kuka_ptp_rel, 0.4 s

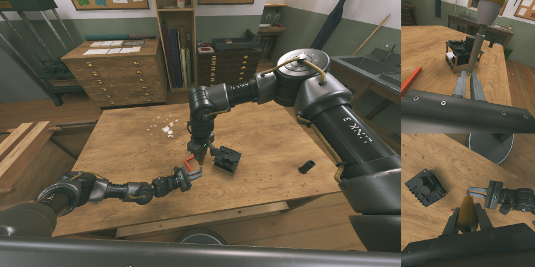R joints 100 -3 -110 98 -68 7 142, 455 12 289, 0 1 -100, -75 67 0, 34. L joints 40 33 -106 93 27 0 -134, 449 21 112, 46 -85 -26, -88 -47 0, 11. Torso joints 871. Base. Camera 129 3 805, 66 2 -75, 3 -100 0

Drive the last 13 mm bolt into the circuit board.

R: PTP_REL {A1 0.85, A2 1.03, A3 -0.14, A4 -0.58, A5 0.03, A6 1.07, A7 -1.55}
R: GRIP(0.0)
L: PTP_REL {A1 0.18, A2 6.14, A3 -0.19, A4 5.10, A5 -1.69, A6 -0.76, A7 3.20}
